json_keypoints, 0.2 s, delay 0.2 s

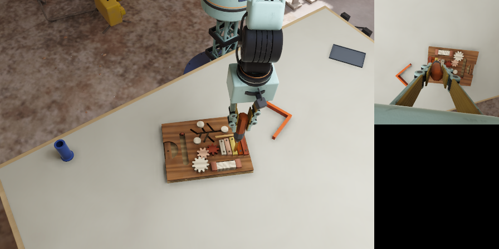R 693 -487 220, -1 -1 -100, -46 -89 1, 33. Base. Camera 1098 -937 1103, -47 29 -83, 54 84 -1
{"arm": {"points": [693.6, -486.1, 340.2, 704.7, -463.5, 219.9, 680.4, -510.7, 220.5]}, "base": [0.0, 0.0, 0.000]}

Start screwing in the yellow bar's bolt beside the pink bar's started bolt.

{"arm": {"points": [694.9, -490.6, 340.2, 698.1, -481.2, 220.2, 689.0, -499.0, 220.2]}}
